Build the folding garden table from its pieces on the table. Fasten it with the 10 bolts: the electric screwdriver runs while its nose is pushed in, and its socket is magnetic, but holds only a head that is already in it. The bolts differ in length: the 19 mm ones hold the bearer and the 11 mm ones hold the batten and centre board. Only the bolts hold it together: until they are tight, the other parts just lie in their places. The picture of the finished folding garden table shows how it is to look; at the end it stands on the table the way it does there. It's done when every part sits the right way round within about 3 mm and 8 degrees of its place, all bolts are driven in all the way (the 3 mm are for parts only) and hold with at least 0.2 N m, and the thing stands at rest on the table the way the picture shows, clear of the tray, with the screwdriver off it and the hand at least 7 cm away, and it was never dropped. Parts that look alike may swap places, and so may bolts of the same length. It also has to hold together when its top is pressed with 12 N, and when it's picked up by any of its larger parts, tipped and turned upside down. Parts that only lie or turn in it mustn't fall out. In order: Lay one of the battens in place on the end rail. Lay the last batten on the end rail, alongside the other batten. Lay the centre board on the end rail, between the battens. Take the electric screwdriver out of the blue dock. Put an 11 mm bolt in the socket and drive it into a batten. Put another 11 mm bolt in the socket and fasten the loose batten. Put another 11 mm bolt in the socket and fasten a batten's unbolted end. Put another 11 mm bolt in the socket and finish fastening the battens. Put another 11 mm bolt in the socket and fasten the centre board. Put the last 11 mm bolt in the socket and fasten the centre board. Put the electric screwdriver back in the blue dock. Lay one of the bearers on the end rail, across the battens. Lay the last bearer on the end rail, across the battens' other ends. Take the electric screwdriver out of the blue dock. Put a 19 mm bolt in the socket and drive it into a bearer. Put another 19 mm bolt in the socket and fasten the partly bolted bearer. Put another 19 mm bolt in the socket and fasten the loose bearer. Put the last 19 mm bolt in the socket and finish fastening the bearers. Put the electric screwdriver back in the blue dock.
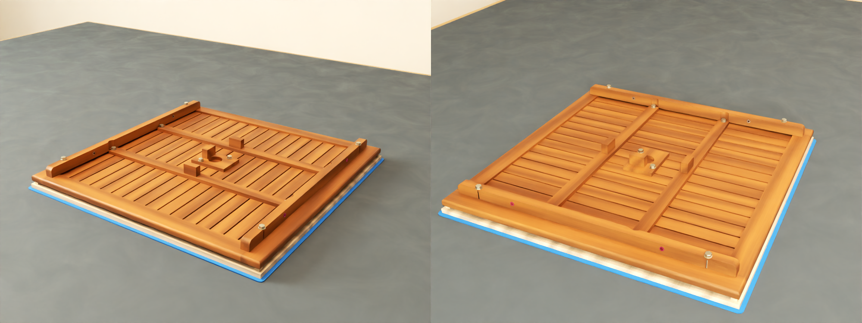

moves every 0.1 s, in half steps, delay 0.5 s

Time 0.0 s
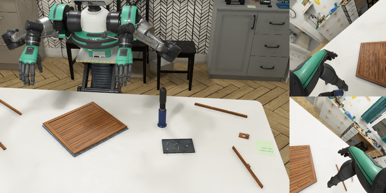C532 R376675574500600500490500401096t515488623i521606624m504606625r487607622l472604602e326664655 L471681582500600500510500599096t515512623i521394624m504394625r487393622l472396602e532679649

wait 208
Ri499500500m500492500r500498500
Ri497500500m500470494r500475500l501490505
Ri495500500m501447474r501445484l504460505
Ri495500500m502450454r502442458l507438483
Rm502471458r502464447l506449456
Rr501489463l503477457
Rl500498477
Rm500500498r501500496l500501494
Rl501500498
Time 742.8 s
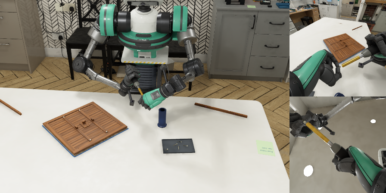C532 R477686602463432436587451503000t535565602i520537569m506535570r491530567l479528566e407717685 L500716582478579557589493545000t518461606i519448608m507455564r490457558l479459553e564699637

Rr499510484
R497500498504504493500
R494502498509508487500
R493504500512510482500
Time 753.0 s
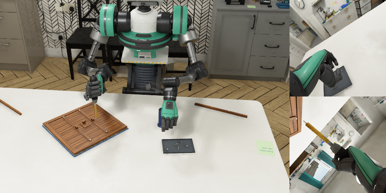C532 R427694565421497438562505421000t536565602i520537569m506535570r491530567l479529565e411719684 L519730547489599488502512599002t517466607i518440608m506457574r490460566l479461559e569708646

R492528505l499513482 L504528498
R501520503m499508487r499510484 L503518502
R502510501
R502502501
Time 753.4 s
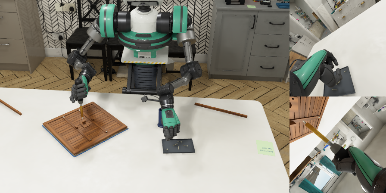C532 R408702571427504432568513428000t536565602i520537569m506535570r491530567l479528565e396712697 L523739539500599489479511597002t517466607i518440608m506457574r490460566l479461559e561705642

Ri500506487
Rm500508487
hold
hold
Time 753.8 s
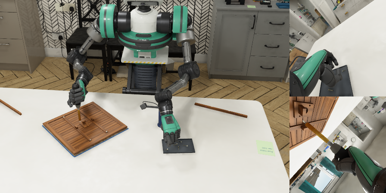C532 R405709572428504431569514429000t536565602i520537569m505535570r491530567l479528565e395713701 L524745538503599489475511596002t517466607i518440608m506457574r490460566l479461559e559705642

Rl499513483
hold
hold
Rm501508487
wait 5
Rm500508487
hold
Rl498513484
hold
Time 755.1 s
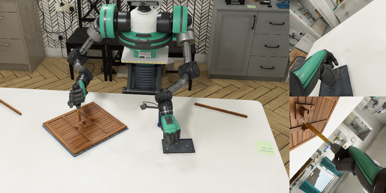C532 R405709572428504431569514429000t536565602i520537569m506535570r491530567l479528565e396713701 L524745538503599489475511596002t517466607i518440608m506457574r490460566l479461559e559705642

hold
hold
hold
hold
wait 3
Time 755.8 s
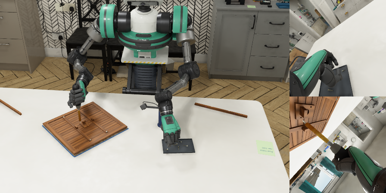C532 R405709572428504431569514429000t536565602i520537569m506535570r491530567l479529565e396713701 L524745538503599489475511596002t517466607i518440608m506457574r490460566l479461559e559705642

hold
hold
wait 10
Rm499508487
hold
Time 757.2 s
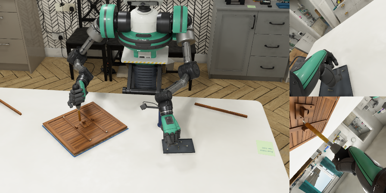C532 R405709572428504431569514429000t535565602i520537569m505535570r491530567l479529565e396713701 L524745538503599489475511596002t517466607i518440608m506457574r490460566l479461559e559705642

hold
Rm500508487
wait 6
Ri501506487
Rm501508487
Rl499512483
hold
hold
Rt498505497
Ri500506487m500508487
R502498501 L500500500
Rr499510483 L500506500500502500500
R503500499 L502514501
R503502499 L502522501500504500500
R503504499 L502526501500504500500
R502504501 L499528502500504500500
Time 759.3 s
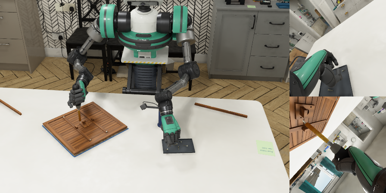C532 R405709572428504431569514429000t535565602i520537569m506535570r491530567l479529565e396713701 L524745538503599489475511596002t517466607i518440608m506457574r490460566l479461559e559705642

R502504501 L499524502
L499520502500502500500
R502502501 L502516501
L502514501
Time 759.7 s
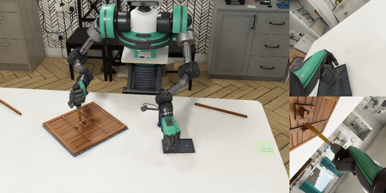C532 R406710572428504431569514429000t535565602i520537569m506535570r491530567l479529565e396713700 L524748538503599489476511597002t517466607i518440608m506457574r490460566l479461559e559706642

R500502500 L502510501
L499508502
R500502500
hold
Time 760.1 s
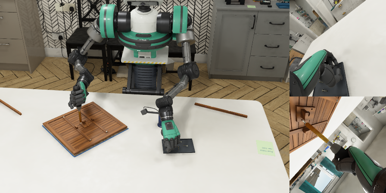C532 R406711572428504431569514429000t535565602i520537569m506535570r491530567l479529565e397714701 L524753538503599489478511597002t517466607i518440608m506457574r490460566l479461559e558707643

L501508503
R500500500
R500502500
hold
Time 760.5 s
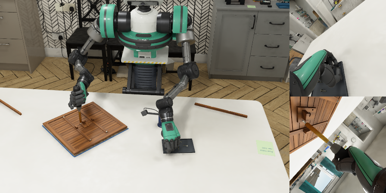C532 R406711572428504431569514429000t535565602i520537569m506535570r491530567l479529565e397714701 L525754538503599489479512597002t517466607i518441607m506457574r490460566l479461559e558707643

hold
R501498498
hold
Li500500502
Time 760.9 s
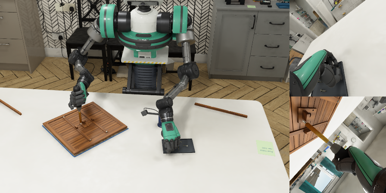C532 R406712572428504431569514429000t535565602i520537569m506535570r491530567l479529565e397714701 L525755538503599488479512597002t517466607i518440607m506457574r490460566l479461559e558707643

hold
Rm499508487
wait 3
Rm500508487 Lt500498500i500502501
R500502500 Lt500495500i500505501
R501504498 L499510502i500505500
R501508498 L499508502i501505500
R503508499 Li500504500
R502510501m501508487
R499510502 Li500501500
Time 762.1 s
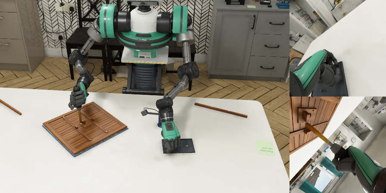C532 R406712572428504431569514429000t535565602i520537569m505535570r491530567l479529565e397714701 L525754538502599488479512597001t517465607i518441608m506457574r490460566l479461559e558707643

R500512500 Lt501500499i501502499m500500499
R500512500 Lt501498498i501504498m500500497r500500497l500500498
R500510500
Lt500497499m500500497r500500497l501500497
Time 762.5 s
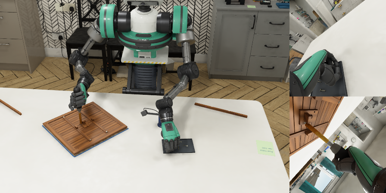C532 R406713572428504431569513429000t535565602i520537569m505535570r491530567l479529565e398715701 L524755538503599489479512597000t517461606i519447608m506457574r490460566l479461559e558707643

Lm500500497r500500497
R500510500 Lm500500497l501499498
Lm500500497r500500497l500500498
Lm500500497r500500497l500500498
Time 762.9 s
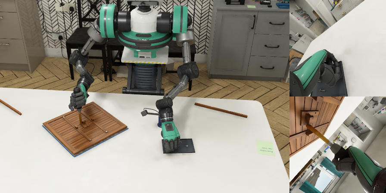C532 R406714572428505431569513429000t535565602i520537569m506535570r491530567l479529565e398715701 L524755538503599489479511597000t518461606i520448608m506457573r490460565l479461559e558707643

Lm500500497l500500498
Lm500500497r499499498l500499498
R502510501r499510484 Lm500499498
Rm500508486 L502502501m500499498l500499499
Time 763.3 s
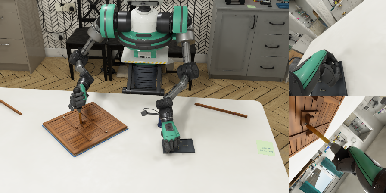C532 R406714572428505431569513429000t535565602i520537569m506535570r491530567l479529565e398715701 L524755538503599489479512597000t518461606i520448608m506457569r490460561l479461556e558707643

Rl500513484 L502498501m500499499r500498499l500499499
L502494501
L500488500
L500484500
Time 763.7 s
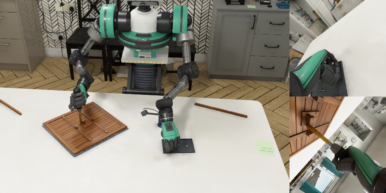C532 R406714572428505431569513429000t535565602i520537569m506535570r491530567l479529565e398715701 L524755538503599489479511597000t518461606i519448608m506457565r490459558l479460553e558707643

Rl499512483 L500480500
L500480500
L498482499
Rl498512484 L498488499
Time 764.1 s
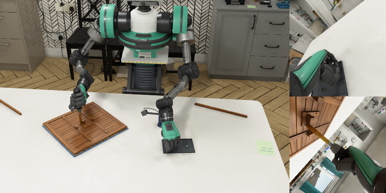C532 R406714572428505431569513429000t535565602i520537569m505535570r491530567l479529565e398715701 L525754538503599489479511597000t517461606i519448608m506455564r490458557l478459552e558707643

hold
R502510501 L500498500
hold
hold
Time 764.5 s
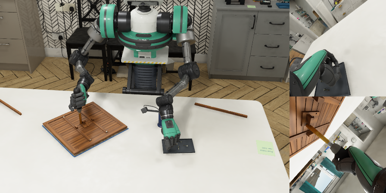C532 R406714572428505431569513429000t535565602i520537569m505535570r491530567l479529565e398715701 L525751539503599489479511597000t517461606i519448608m506455564r490458557l478459552e559707643

hold
Rr500510484
hold
hold
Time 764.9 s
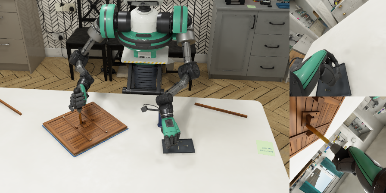C532 R406715572428505431569513429000t535565602i520537569m505535570r491530567l478529565e398715701 L524749538503599489479511597000t517461606i519448608m506455564r490458557l478459552e559707643

hold
hold
R502510501
hold
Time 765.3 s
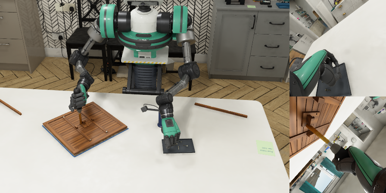C532 R406715572428505431569514429000t535565602i520537569m505535570r491530567l479529565e398715701 L524749538503599489479511597000t517461606i519448608m506455564r490458557l478459552e559707643

hold
hold
Rl499512483
Li500504497
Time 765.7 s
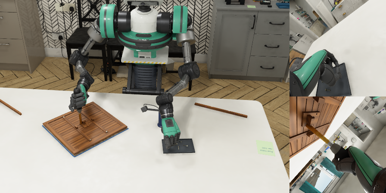C532 R406715572428505431569514429000t535565602i520537569m505535570r491530567l479529565e398715701 L524749538503599489479511597000t517461606i519448608m506455564r490458557l478459552e559707643

hold
Rr499510484
hold
hold
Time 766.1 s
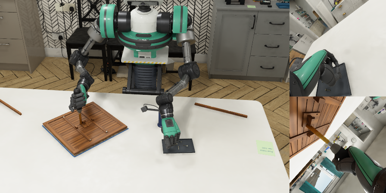C532 R406715572428505431569514429000t535565602i520537569m505535570r491530567l479529565e399715701 L524749538503599489479511597000t517461606i519448608m506455564r490458557l478459552e559707643

hold
hold
hold
hold
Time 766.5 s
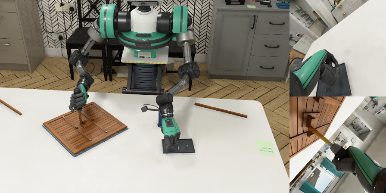C532 R406715572428505430569513429000t535565602i520537569m505535570r491530566l479529565e398715701 L524749538503599489479511597000t517461606i519448608m507455564r490458557l478459552e559707643

Rt499506497r499511485
Rl500512483
hold
Rr499511486
hold
Ri501506486
Rt498506496l499512483
hold
hold
hold
Ri500506486
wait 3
Rr499511487
Rt498505496
hold
hold
Rl498512483
hold
R501504503 L500500500500496500500
R501500503 L501500503500492500500
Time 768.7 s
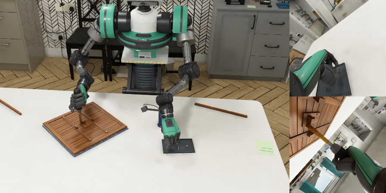C532 R406715572428505431569514429000t535565602i520537569m505535570r491530566l479529565e399715701 L524749538503599489479511597000t517461606i519448608m507455564r490458557l478459552e559707643

R501494503 L501500503500488500500
R502488501 L501500506502484501500e495496497
R502480501t499505497l499512483 L503500507502482501500
R502472501 L505498508500480500500
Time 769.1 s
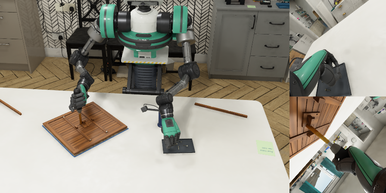C532 R406715572428505431569514429000t535566601i520537569m505535570r491530566l479529565e399715701 L524749538503599489479511597000t517461606i519448608m507455564r490458557l478459552e559707643

R501476503 L503498509500480500500i501504497
R499486502 L503498507502480501500
L503500507502480501500
R500496500 L503500507500480500500
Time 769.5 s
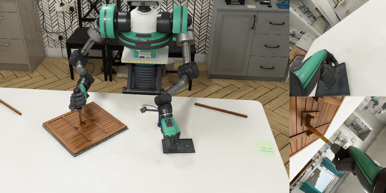C532 R406714572428505431569514429000t535566601i520538569m505535570r491530566l479529565e398715701 L524750539503599490471511595000t517461606i519448608m507455564r490458557l478459552e558707643

Rt498504498 L503500507500480500500
L503498507502480501500
Rl499512483 L503498507502482501500
L505500508502482501500
